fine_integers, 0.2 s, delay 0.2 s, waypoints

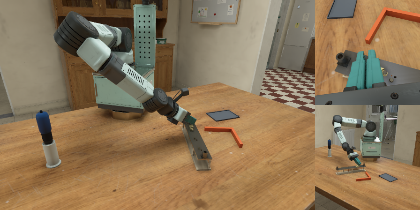R 148 361 78, -56 60 -57, 72 69 1, 6. Camera 911 387 472, -89 -21 -40, -24 97 2
14800,36051,7794,-8601,-20388,-4700,615

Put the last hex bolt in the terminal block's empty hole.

14559,36197,7394,-8511,-20133,-4769,17
